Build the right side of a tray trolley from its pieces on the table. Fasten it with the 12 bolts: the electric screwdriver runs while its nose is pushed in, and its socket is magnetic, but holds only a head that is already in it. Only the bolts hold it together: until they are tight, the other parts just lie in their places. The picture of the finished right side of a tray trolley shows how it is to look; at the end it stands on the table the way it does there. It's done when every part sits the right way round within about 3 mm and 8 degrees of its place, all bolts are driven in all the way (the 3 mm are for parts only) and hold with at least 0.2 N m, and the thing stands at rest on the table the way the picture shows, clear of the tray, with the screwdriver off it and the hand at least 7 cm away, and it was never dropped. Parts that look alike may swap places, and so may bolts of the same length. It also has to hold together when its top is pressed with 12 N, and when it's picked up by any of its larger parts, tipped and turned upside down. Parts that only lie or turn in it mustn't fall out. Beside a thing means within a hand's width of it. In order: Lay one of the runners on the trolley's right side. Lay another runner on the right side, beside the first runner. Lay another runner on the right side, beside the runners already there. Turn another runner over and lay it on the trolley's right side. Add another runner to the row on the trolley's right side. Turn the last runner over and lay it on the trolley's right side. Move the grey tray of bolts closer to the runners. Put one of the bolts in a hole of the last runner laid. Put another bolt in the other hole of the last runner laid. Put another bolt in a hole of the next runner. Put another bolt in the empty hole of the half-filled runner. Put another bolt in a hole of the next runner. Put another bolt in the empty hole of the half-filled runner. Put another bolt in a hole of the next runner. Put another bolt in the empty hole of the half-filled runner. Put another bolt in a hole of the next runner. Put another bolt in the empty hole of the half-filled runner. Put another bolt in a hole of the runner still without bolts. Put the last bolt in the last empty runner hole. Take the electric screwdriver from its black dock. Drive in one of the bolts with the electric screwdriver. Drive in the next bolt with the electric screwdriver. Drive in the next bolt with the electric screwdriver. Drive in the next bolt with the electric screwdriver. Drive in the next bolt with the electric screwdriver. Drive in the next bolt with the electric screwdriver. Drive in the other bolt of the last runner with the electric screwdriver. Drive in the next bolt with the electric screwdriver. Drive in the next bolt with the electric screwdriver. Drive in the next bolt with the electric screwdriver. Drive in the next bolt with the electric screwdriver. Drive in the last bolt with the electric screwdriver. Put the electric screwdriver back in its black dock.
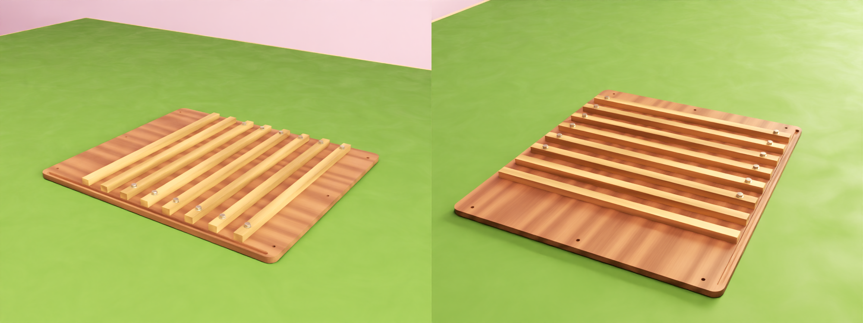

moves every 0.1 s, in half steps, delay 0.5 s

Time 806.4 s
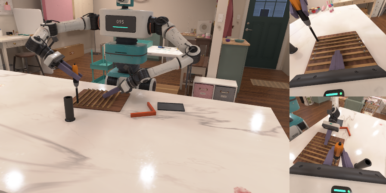C521 R420582522579561502502500400027e358529594 L445615546416553513516500599000e570552553

hold
hold
hold
hold
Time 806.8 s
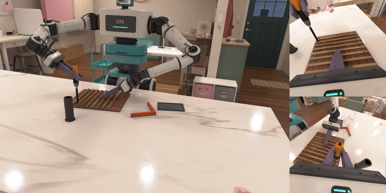C521 R421582522579562502502500400027e358529594 L445615546416553513516500599000e570552553

hold
hold
hold
R498510501
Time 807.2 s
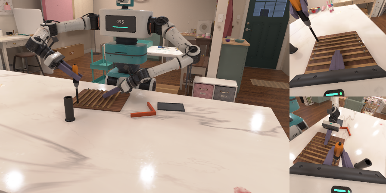C521 R421582522579562502502500400027e358529594 L445615546416553513516500599000e570552553

hold
R500510500
hold
R502512499
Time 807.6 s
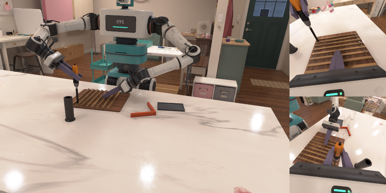C521 R421582522579562502502500400027e358529594 L445615546416553513516500599000e570552553

hold
hold
hold
hold
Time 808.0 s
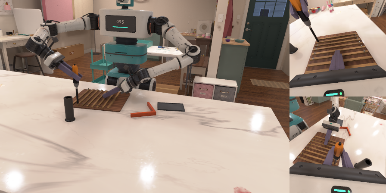C521 R421583522579562502502500400027e358529594 L445615546416553513516500599000e570552553

R500510500
hold
R498510501
hold
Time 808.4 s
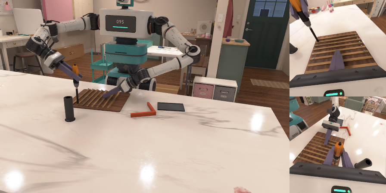C521 R421583522579562502502500400027e358529594 L445615546416553513516500599000e570552553

hold
hold
R500512500
hold
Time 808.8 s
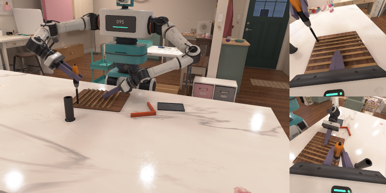C521 R421583522579562502502500400027e358529594 L445615546416553513516500599000e570552553

hold
hold
hold
hold
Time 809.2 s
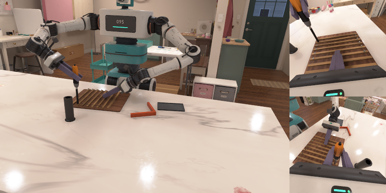C521 R421583522579562502502500400027e358529594 L445615546416553513516500599000e570552553

hold
hold
hold
hold
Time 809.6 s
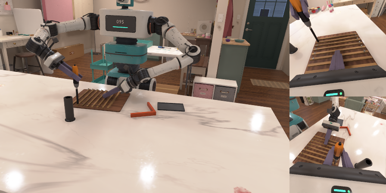C521 R421583522579562502502500400027e358529594 L445615546416553513516500599000e570552553

hold
R500506500
R500498500
R501490502
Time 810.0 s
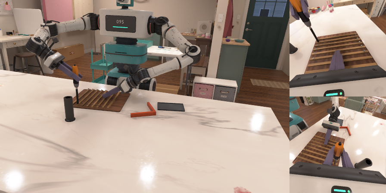C521 R421583522579562502502500400027e358529594 L445615546416553513516500599000e570552553

R501486502
R492480502
R480478502
R468490504
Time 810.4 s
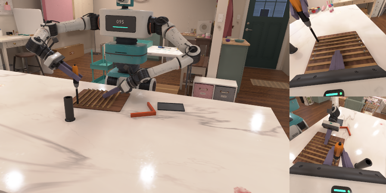C521 R421583522579562502502500400027e358529594 L445615546416553513516500599000e570552553

R466498505
R472502505
hold
hold
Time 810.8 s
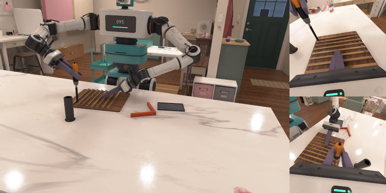C521 R419580523579562502502500400027e357528595 L445615546416553513516500599000e570552553

R500500500
hold
hold
hold
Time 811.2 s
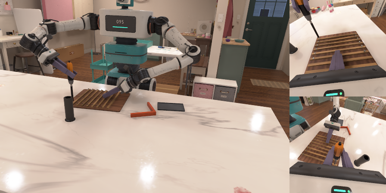C521 R413579524579561502502500400027e356528597 L445615545416553513516500599000e570552553

hold
hold
hold
hold
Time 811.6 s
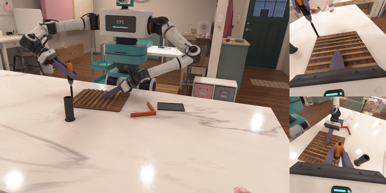C521 R413579524579562502502500400027e356528597 L445615545416553513516500599000e570552553

hold
hold
hold
hold
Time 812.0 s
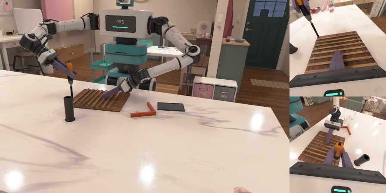C521 R413579524579562502502500400027e356528597 L445615545416553513516500599000e570552553

hold
hold
hold
hold
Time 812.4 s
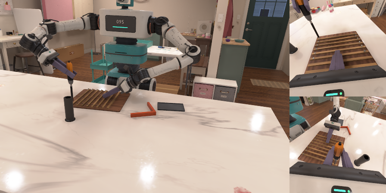C521 R413579524579562502502500400027e356528597 L445615545416553513516500599000e570552553

hold
hold
hold
hold
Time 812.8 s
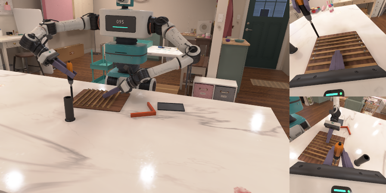C521 R413579524579562502502500400027e356528597 L445615545416553513516500599000e570552553

hold
hold
hold
hold
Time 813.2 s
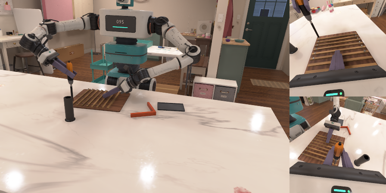C521 R413580524579562502502500400027e356528597 L445615545416553513516500599000e570552553

hold
hold
hold
hold
